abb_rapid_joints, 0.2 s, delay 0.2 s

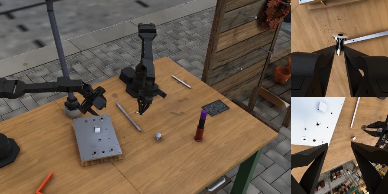R joints 57 13 74 9 65 51, 320 -15 1006, 14 48 -87, -11 88 46, 48. L joints 35 -7 121 15 47 90, 339 230 886, 17 -34 -92, -87 39 -31, 15. Camera 1455 -764 2194, -58 52 -63, 63 77 7
T_ROB_R: MoveAbsJ [57.2,13.3,73.7,8.9,64.6,50.8], vmax, fine, tool0;
T_ROB_R: g_MoveTo 48.0;
T_ROB_L: MoveAbsJ [34.8,-7.1,120.5,14.5,47.4,90.4], vmax, fine, tool0;
T_ROB_L: g_MoveTo 15.1;

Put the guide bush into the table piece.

T_ROB_R: MoveAbsJ [59.0,17.9,73.7,11.2,51.1,49.6], vmax, fine, tool0;
T_ROB_L: MoveAbsJ [40.0,-5.7,117.2,24.0,41.5,99.6], vmax, fine, tool0;
T_ROB_L: g_MoveTo 5.1;
